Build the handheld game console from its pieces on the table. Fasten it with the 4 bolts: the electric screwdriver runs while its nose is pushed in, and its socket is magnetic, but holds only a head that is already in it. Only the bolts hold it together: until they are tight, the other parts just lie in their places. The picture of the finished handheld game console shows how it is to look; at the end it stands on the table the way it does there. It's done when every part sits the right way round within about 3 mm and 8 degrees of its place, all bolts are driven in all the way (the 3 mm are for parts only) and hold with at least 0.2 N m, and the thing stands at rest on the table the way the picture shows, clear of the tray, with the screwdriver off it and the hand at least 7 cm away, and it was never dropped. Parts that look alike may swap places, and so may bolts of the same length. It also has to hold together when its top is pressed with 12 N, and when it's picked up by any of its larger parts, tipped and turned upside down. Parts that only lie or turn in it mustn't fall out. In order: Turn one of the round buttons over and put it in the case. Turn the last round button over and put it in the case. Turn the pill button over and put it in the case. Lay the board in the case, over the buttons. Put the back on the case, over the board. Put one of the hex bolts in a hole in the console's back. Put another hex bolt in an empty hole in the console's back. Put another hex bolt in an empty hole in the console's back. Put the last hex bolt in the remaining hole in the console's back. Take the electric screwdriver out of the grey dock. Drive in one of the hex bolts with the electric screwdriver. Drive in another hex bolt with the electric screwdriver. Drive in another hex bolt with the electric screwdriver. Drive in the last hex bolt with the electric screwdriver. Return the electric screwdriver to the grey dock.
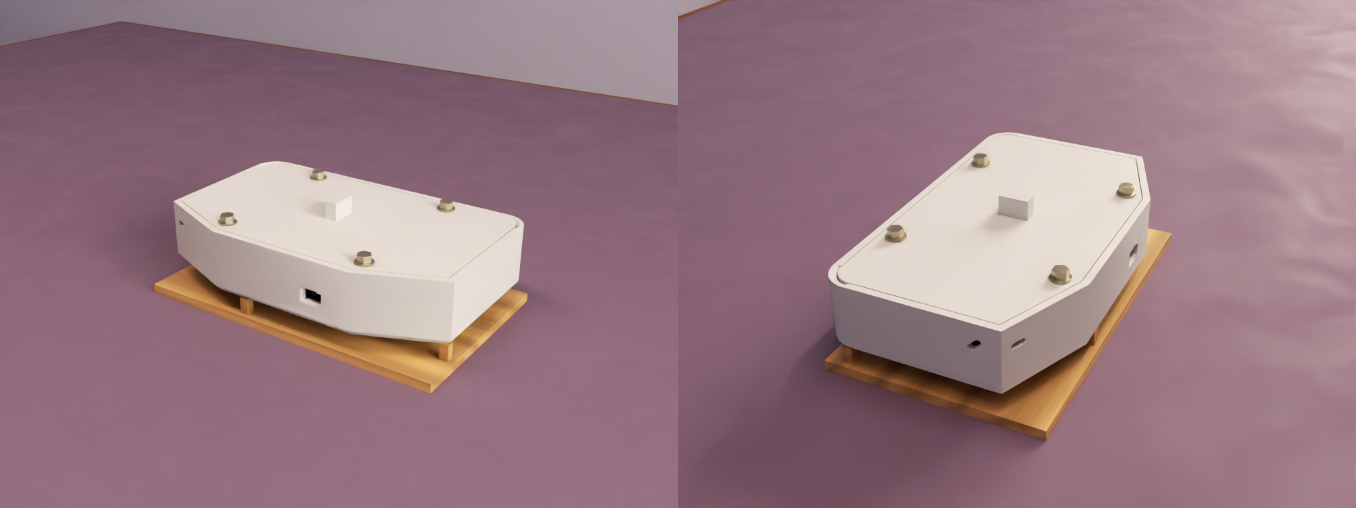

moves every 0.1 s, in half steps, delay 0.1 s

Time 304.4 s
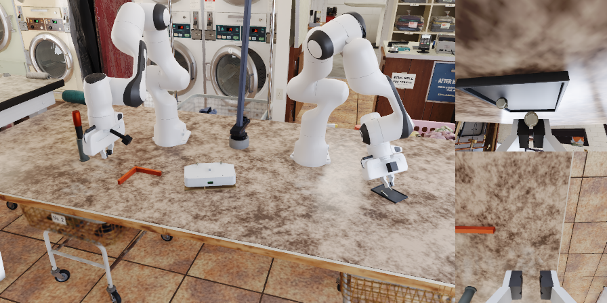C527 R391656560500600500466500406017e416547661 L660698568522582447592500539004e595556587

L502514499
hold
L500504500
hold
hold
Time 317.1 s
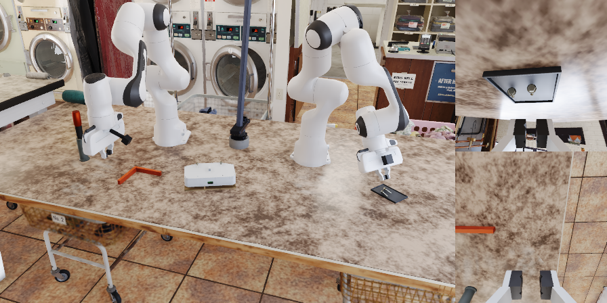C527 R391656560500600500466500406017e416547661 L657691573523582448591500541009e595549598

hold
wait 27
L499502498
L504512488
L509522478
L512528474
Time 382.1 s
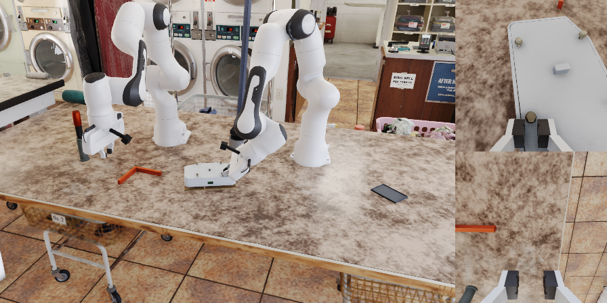C527 R389655563500600500465500406038e416545664 L498685581424564508509499600012e561548621

R456474567500512500500 L519446495
R448468580500512500500 L522434496
R443466589500514500500 L529432492502498495500
R441464589500516500500 L544446480507492489500
R440468587502514499500 L560464466512488481500
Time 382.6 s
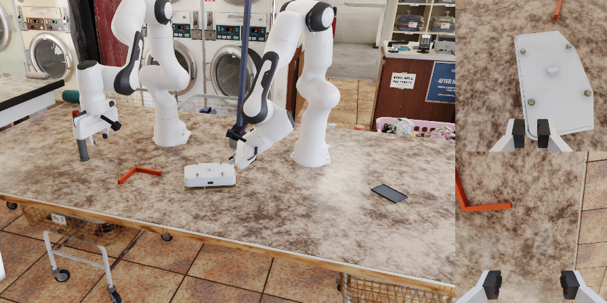C527 R376647583499600499455499411058e419540681 L505670579425565507507497600012e582540626

R442466587502514499500 L574476452515484476500
R444468586502514499500 L585482442515480471500
R446468585502514499500 L592488437514478469500
R446470587502514499500 L592490437514478469500
R446468585501516502500 L590492436513476470500
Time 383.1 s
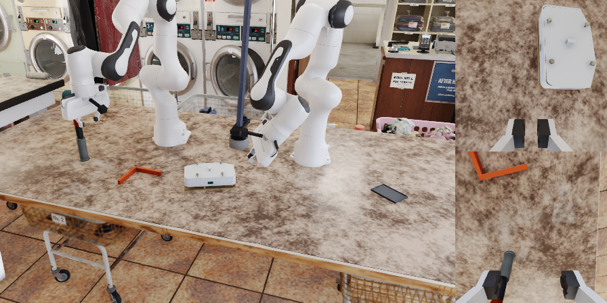C527 R363640604500600500445500417058e422538694 L524665567439579506491485599012e594539627

R445468584501516502500 L590492438510476469500
R444470586502514499500 L592492437510476469500
R445468588502514499500 L594488436508474469500
R445464590502514499500 L590486438506474470500
R444464586501514502500 L586484439506474470500
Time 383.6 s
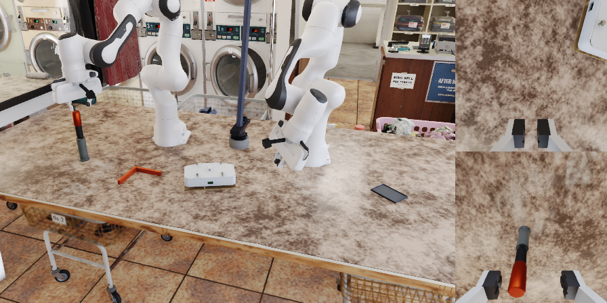C527 R347630629500600500433500426058e429539708 L550662548463593504462481591012e600539629

R445476577501514502500 L584486438504472471500
R453498564502512499500 L585484435502472471500
R468530546502508499500 L586484439502474471500
R482552528 L584484444501476474500
R493550511501502502500 L570488453500478477500
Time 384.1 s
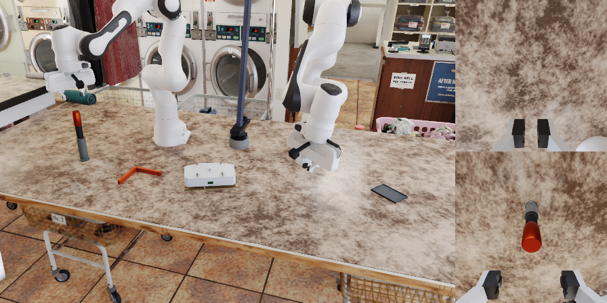C527 R335630646501600500426500433058e428539709 L573657532488599501437491577012e599539626

R499532503 L554492461500482481500
R500514500 L537496474500488487500
L524498483499494492500
L510500492
hold
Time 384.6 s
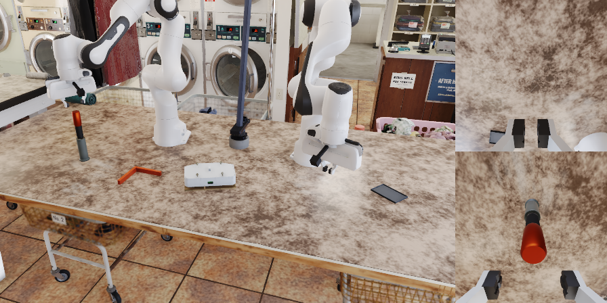C527 R335636647500600500425500433058e427539708 L584656524500600500428500569012e597540622

hold
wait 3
R500502500
R497514499
R495528498
R497540499
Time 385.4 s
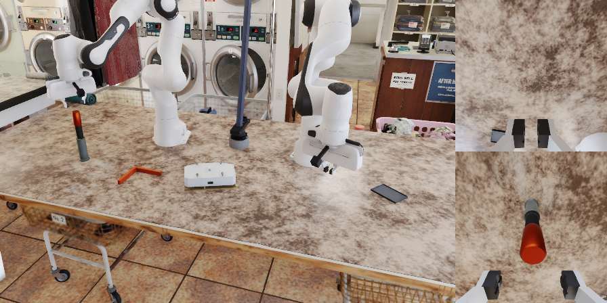C527 R334637647500600500425500433058e426539707 L584656524500600500428500569012e597540623

R498544501
R499546503
R499544503
R499536503
R498526501
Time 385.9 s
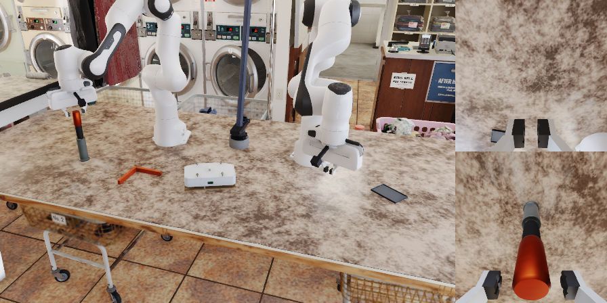C527 R334650647500600500426500433058e420538701 L584656524500600500428500569012e597540623

R497518499
R497516499
R497510499
hold
R500500500
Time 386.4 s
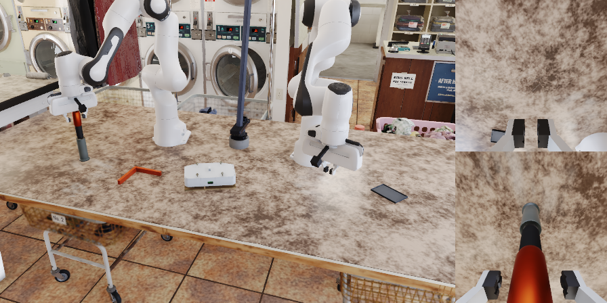C527 R333654647500600500425500433058e418538699 L584656524500600500428500569012e597540623

R500500500500500500460
R500500500500500500460
R500500500500500500460
R500500500500500500460
hold
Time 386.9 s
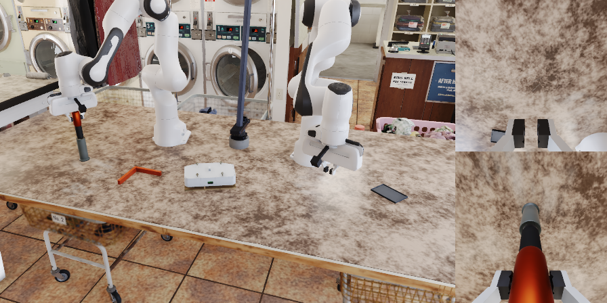C527 R333654647500600500425500433035e418538699 L584656524500600500428500569012e597540623

hold
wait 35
R500498500
R499484498
R499464496
R500442500
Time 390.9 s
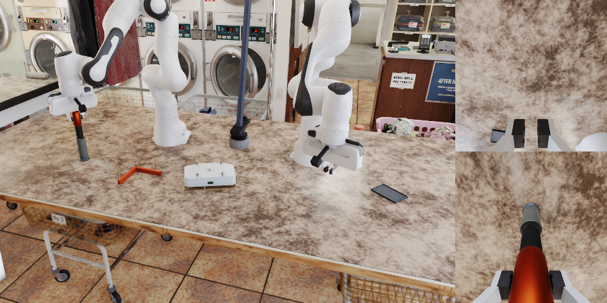C527 R333652647500600500425500433035e419538700 L584656524500600500428500569012e597540623

R501424504
R503414503
R503412501
R504414499
R506414494500498500500
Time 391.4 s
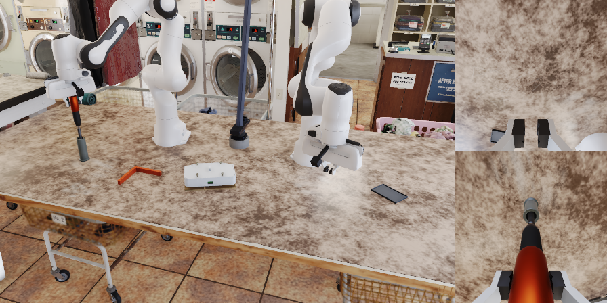C527 R334634647500600500425500433035e427539709 L584656524500600500428500569012e597540623

R524428472500490500500
R542448451500482500500
R557472433500476500500
R563482422499474498500e505500496
R570488417499472498500
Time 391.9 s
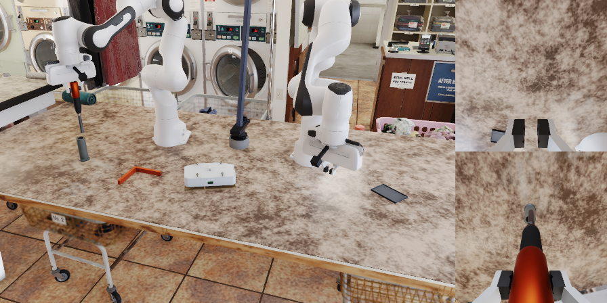C527 R341618638499600500433499425035e432540714 L584656524500600500428500569012e597540623

R573488419500472500500
R578492423500472500500
R584494425500470500500
R588496432499470498500
R593496439499472498500
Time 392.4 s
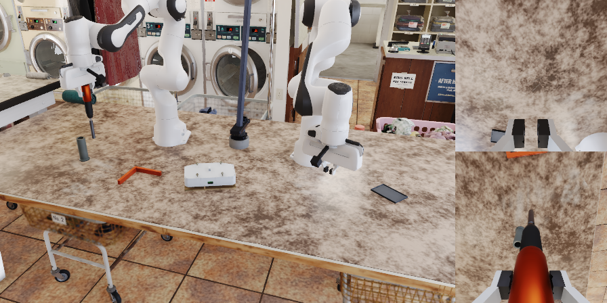C527 R362616617499600500455500411035e432540712 L584656524500600500428500569012e597540623

R595496445500472500500
R598496448500472500500
R598498454499472498500
R600500458499470498500
R602502465500470500500
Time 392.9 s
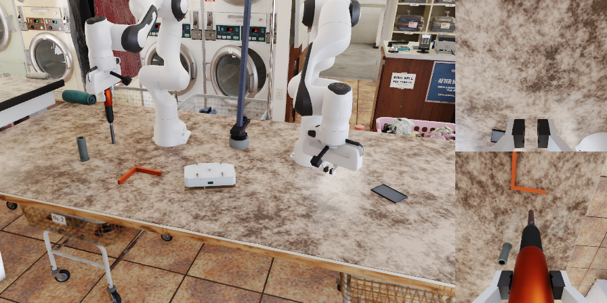C527 R390615601499600500483500402035e431540712 L584656524500600500428500569012e597540623

R605504473500472500500
R608504480499472498500
R609504484499472498500
R609506489500472500500e507500502
R607508496500472500500
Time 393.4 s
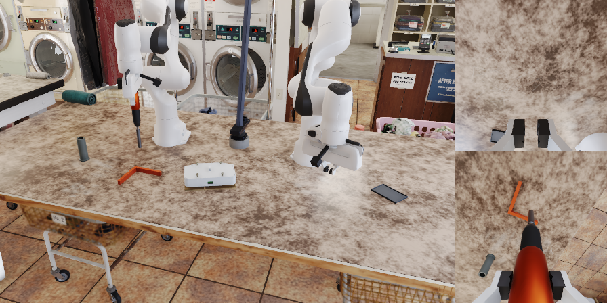C527 R415617595499600500507500400035e431540712 L584656524500600500428500569012e597540622

R606510506499470498500
R607510513499470498500
R607512519500472500500
R607516521500472500500
R600518524499472498500
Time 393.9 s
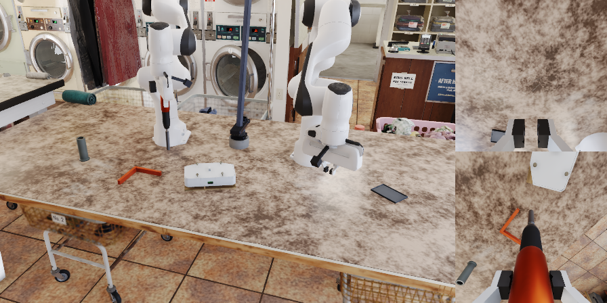C527 R447620598499600500535500406035e432540714 L584656524500600500428500569012e597540622

R589518523501476497500
R569520520501482497500
R550526514500486500500
R530534506500492500500
R513538502500496500500
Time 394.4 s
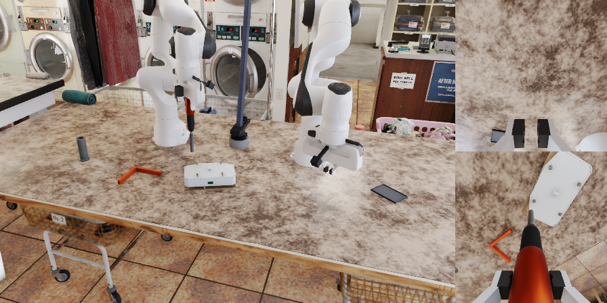C527 R465626603499600500551500414035e431540713 L584656524500600500428500569012e597540623

R502536499
R500530500
R499516498
hold
hold
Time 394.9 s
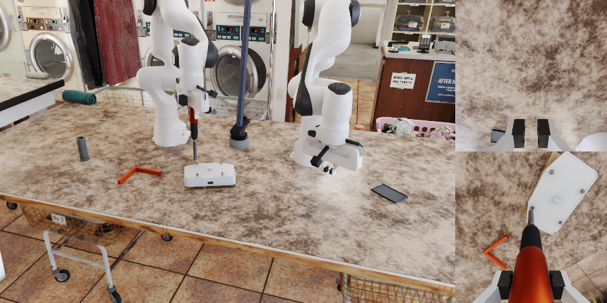C527 R467635603499600500553500415035e432539708 L584656524500600500428500569012e597540623

hold
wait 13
R501500502
R504502501
R509504501
R511506500
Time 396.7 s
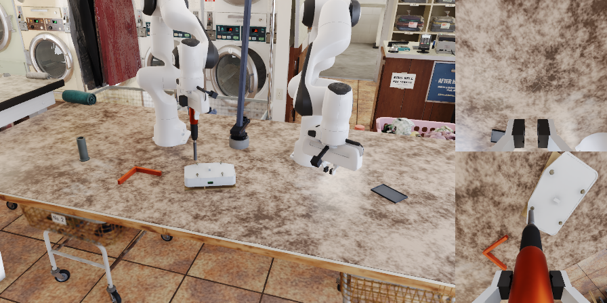C527 R468635603499600500553500415035e432539708 L584656524500600500428500569012e597540623

R508506499
R504506501
R502504499
R500504500
R500504500
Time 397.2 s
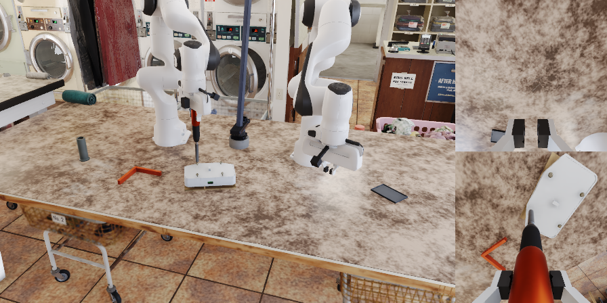C527 R469637603499600500553500415035e432539706 L584656524500600500428500569012e597540623

R500504500
R499502498
R499502498
R500502500
R500504500
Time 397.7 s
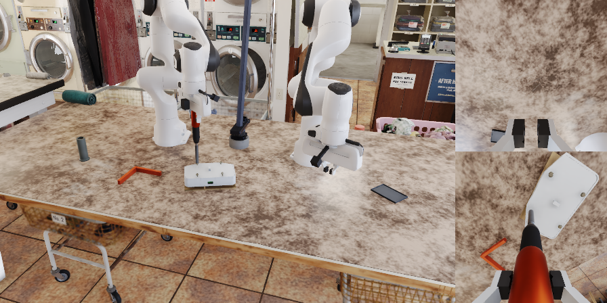C527 R469638602499600500553500415035e432539706 L584656524500600500428500569012e597540623

R500506500
R500508500
R501510502
R501512502
R498512501
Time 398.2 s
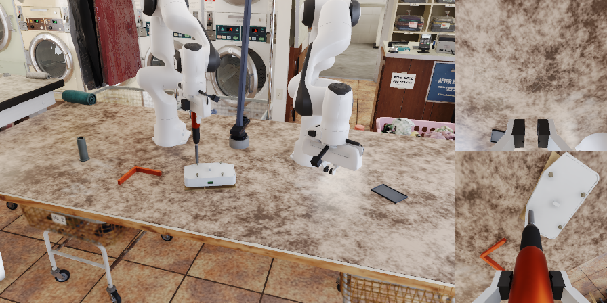C527 R469639602499600499553500415035e432539705 L584656524500600500428500569012e597540623

R498512501
R501512502
R504514501
R500498500499500498500
R500498500
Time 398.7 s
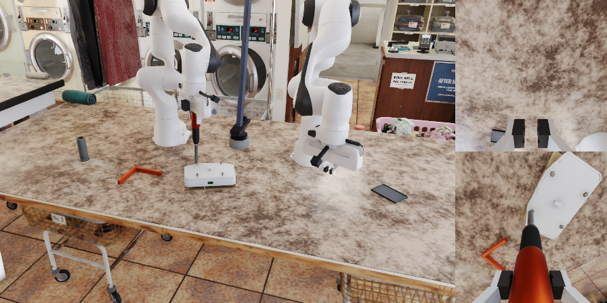C527 R469639602499600501553502415035e433539704 L584656524500600500428500569012e597540623

hold
hold
hold
hold
hold
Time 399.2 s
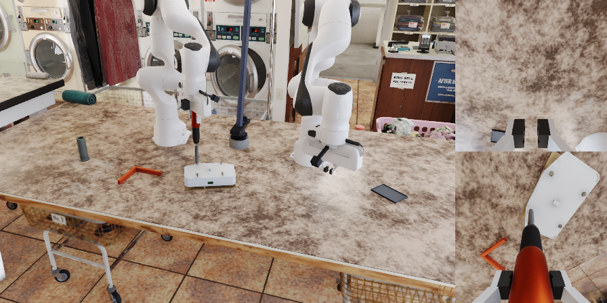C527 R469638602498600500553501415035e433539705 L584656524500600500428500569012e597540623

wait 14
R501500502499500498500
R501490502
R501486502
R501488502
hold
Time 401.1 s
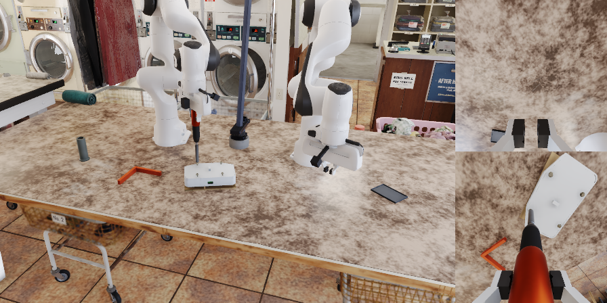C527 R469637603499600499553500415035e432539707 L584656524500600500428500569012e597540623

hold
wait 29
R500494500
R501490502
R501490502
hold
